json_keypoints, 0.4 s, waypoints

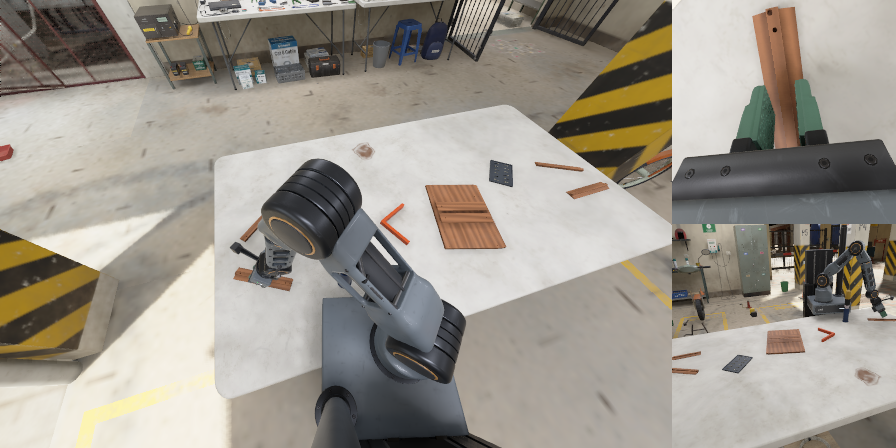R 282 409 45, 13 55 -82, 97 -23 0, 23. Base. Camera 10 165 733, 55 -2 -83, -3 -100 0
{"arm": {"points": [266.0, 343.1, 143.5, 261.5, 414.0, 44.5, 303.0, 404.0, 44.6]}, "base": [0.0, 0.0, 0.000]}

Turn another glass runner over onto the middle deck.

{"arm": {"points": [264.9, 342.7, 123.8, 260.3, 414.5, 25.3, 301.8, 404.4, 25.4]}}
